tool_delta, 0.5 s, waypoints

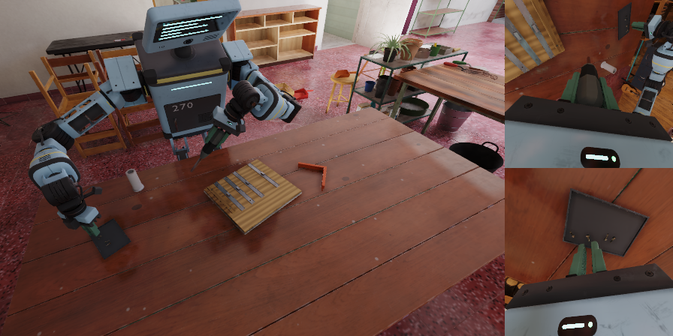R -582 715 491, 0 100 -1, 97 0 -23, 11. L -155 497 717, -61 79 -10, -78 -62 -13, 34. Base. Camera 766, -2 66 75, 100 3 0

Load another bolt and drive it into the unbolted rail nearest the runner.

R500500508500500501500 L500501499500500500466 B499499500
